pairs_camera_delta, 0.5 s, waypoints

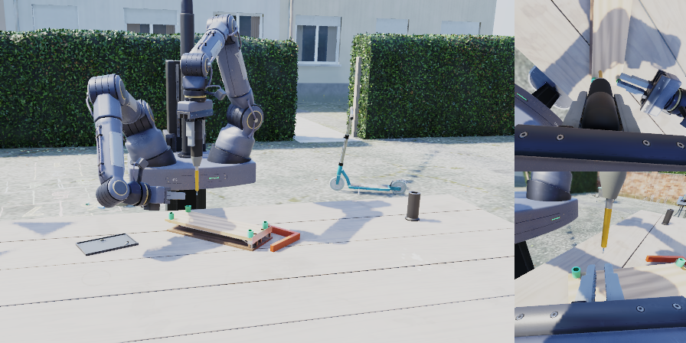R -234 73 1497, 68 7 73, 73 0 -68, 12. L -184 -92 1502, -2 97 24, -52 20 -83, 36. Base. Camera 538, 2 -97 -23

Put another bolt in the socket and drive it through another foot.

R: position x=-35 y=+7 z=-14 rotation rx=-28.7 ry=-7.8 rz=-14.2 | L: position x=-31 y=+16 z=-10 grip=-16 | base forward=+0 left=+0 turn_left=+0.0
